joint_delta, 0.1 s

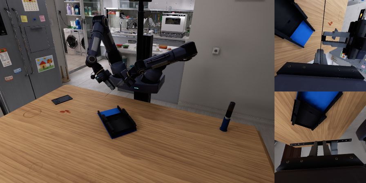R joints -28 35 -25 106 52 52 -119, 448 -6 248, 0 70 -72, -100 0 0, 17. L joints 39 47 64 117 -31 35 -143, 399 13 244, 1 -71 -70, 0 -70 71, 0. Torso joints 551. Base. Camera 1300 501 723, -83 -32 -46, -37 93 3

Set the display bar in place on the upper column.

R500500500500500499500483 L501500500502500498500521 B500500500
